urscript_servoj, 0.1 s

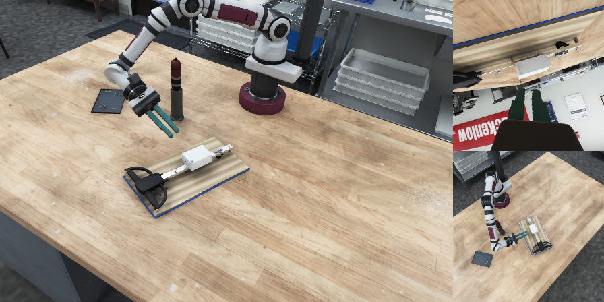R joints 38 67 70 19 110 26, 434 -86 859, 16 91 -39, -86 32 39, 10. Camera 1030 378 1448, -68 -33 -66, -50 86 8
servoj([0.6574, 1.1735, 1.2176, 0.3285, 1.9252, 0.4617])
rq_move(223)

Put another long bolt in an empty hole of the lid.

servoj([0.7336, 1.1266, 1.2027, 0.2206, 1.8533, 0.7947])
